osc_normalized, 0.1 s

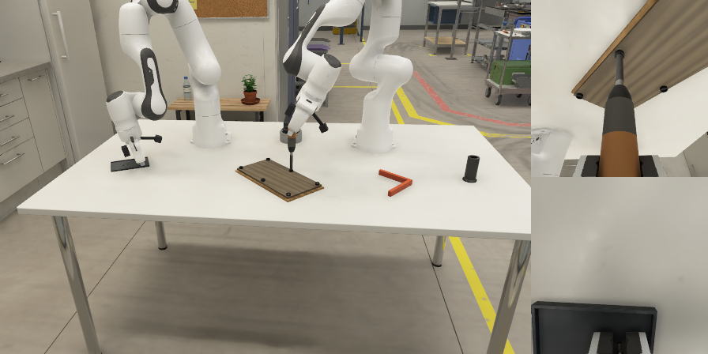R 329 -573 777, -10 18 -98, 87 49 0, 10. L 373 36 937, -4 -48 -88, 100 -9 0, 30. Camera 1842 161 1439, -90 -14 -42, -14 99 -3

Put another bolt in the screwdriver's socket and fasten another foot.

[0.000, 0.000, 0.000, 0.000, 0.000, 0.000, 0.96, -0.003, 0.000, -0.005, 0.000, 0.000, 0.000, 1.00]
